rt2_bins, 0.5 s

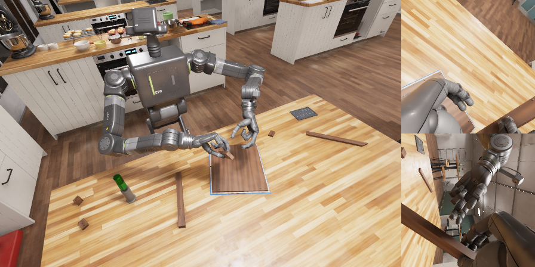R 570 89 247, 71 45 -55, -24 88 41, 7, tips 15 36 124, 23 58 126, 6 57 125, -10 43 56, -22 42 50. L 539 177 250, 22 -87 -43, -73 -44 52, 48, tips 15 -15 124, 24 -78 125, 6 -78 125, -10 -40 66, -21 -39 60. Base. Camera 1011 -166 850, -68 25 -69, 41 91 -7

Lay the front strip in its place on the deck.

0 131 131 129 131 127 124 255 128 128 128 128 128 128 128 128 128 128 128 128 128 128 128 128 128 128 128 128 128 127 128 128 128 128 128 128 128 128 128 128 128 128 128 128 128 128 128 128
